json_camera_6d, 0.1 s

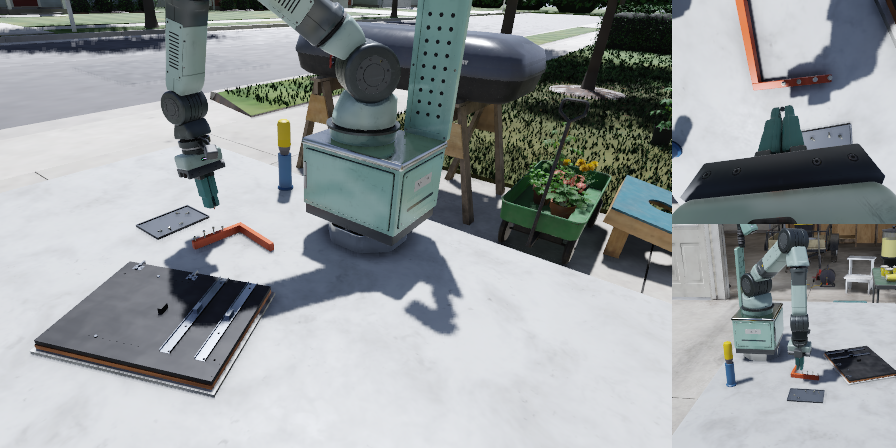R -296 -53 1001, 13 90 41, -66 39 -65, 6. Camera 527, 3 -88 -48
{"arm": {"position": [-0.296, -0.053, 1.001], "rotation": [0.742, 0.181, -0.645, -0.657, 0.386, -0.647], "gripper": 0.006}}

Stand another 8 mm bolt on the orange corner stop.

{"arm": {"position": [-0.268, -0.044, 1.006], "rotation": [0.674, -0.040, -0.737, -0.684, 0.342, -0.644], "gripper": 0.004}}
